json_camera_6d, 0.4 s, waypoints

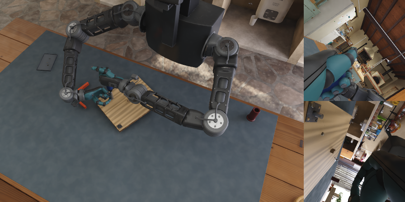R -220 7 1239, 83 55 -11, 54 -73 43, 0, tips 18 40 106, 19 50 107, 7 44 67, -10 42 60. L -227 -172 1092, -34 -82 46, 94 -27 22, 0, tips 55 -100 78, 22 -33 65, 5 -33 69, -11 -30 65. Base. Camera 1172, 0 -54 -84
{"right": {"position": [-0.220, 0.007, 1.239], "rotation": [-0.156, 0.414, 0.897, 0.539, -0.726, 0.428], "gripper": 0.000, "thumb": [0.018, 0.040, 0.106], "index": [0.019, 0.050, 0.107], "middle": [0.007, 0.044, 0.067], "ring": [-0.010, 0.042, 0.060]}, "left": {"position": [-0.227, -0.172, 1.092], "rotation": [0.063, -0.503, -0.862, 0.937, -0.266, 0.224], "gripper": 0.000, "thumb": [0.055, -0.100, 0.078], "index": [0.022, -0.033, 0.065], "middle": [0.005, -0.033, 0.069], "ring": [-0.011, -0.030, 0.065]}, "base": [0.000, 0.000, 0.000]}

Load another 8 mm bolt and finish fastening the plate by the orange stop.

{"right": {"position": [-0.220, 0.009, 1.237], "rotation": [-0.157, 0.418, 0.895, 0.538, -0.724, 0.433], "gripper": 0.000, "thumb": [0.019, 0.042, 0.105], "index": [0.019, 0.049, 0.106], "middle": [0.007, 0.044, 0.067], "ring": [-0.010, 0.041, 0.060]}, "left": {"position": [-0.228, -0.170, 1.089], "rotation": [0.064, -0.512, -0.857, 0.937, -0.264, 0.227], "gripper": 0.000, "thumb": [0.055, -0.100, 0.078], "index": [0.022, -0.035, 0.062], "middle": [0.005, -0.037, 0.063], "ring": [-0.011, -0.033, 0.061]}, "base": [-0.035, -0.003, -0.057]}
